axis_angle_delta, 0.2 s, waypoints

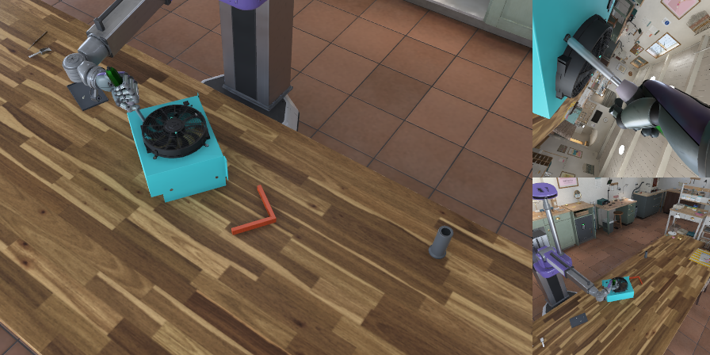R 792 291 261, 56 83 -10, -81 56 14, 0, tips 35 64 102, 19 32 75, 6 29 74, -8 27 69, -18 29 64. Base. Camera 1492 1259 1344, -51 -37 -77, -59 81 0

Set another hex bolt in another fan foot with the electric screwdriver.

position: -0.1 -0.2 0.1; rotation: 0.58 -0.55 -0.60 0.2; thumb: -0.1 0.2 -0.1; index: 0.0 -0.1 -0.1; middle: 0.0 0.1 0.0; ring: 0.0 0.0 -0.1; little: 0.2 0.0 -0.6
base: 0.0 0.0 0.0
